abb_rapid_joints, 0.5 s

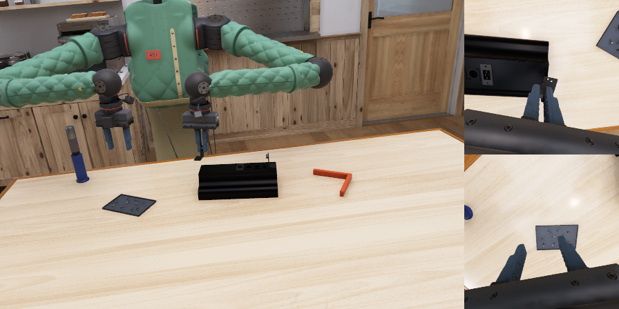R joints 77 46 -80 117 81 -94 -90, 679 -151 182, 0 0 -100, 35 94 0, 54. L joints 70 42 -75 114 -104 93 50, 702 117 150, 3 -5 -100, -32 -95 4, 9. Torso joints 661. Base. Camera 1909 113 635, -92 8 -39, 12 99 -8
T_ROB_R: MoveAbsJ [76.7,45.9,-80.1,117.0,81.4,-94.4,-89.9], vmax, fine, tool0;
T_ROB_R: g_MoveTo 54.4;
T_ROB_L: MoveAbsJ [70.0,42.1,-75.3,113.7,-104.3,93.2,50.0], vmax, fine, tool0;
T_ROB_L: g_MoveTo 8.6;
Set_torso [661.3];
Set_base [0.0,0.0,0.0];

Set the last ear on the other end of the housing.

T_ROB_L: MoveAbsJ [69.2,41.8,-76.3,112.1,-105.1,95.1,57.1], vmax, fine, tool0;
T_ROB_L: g_MoveTo 0.0;
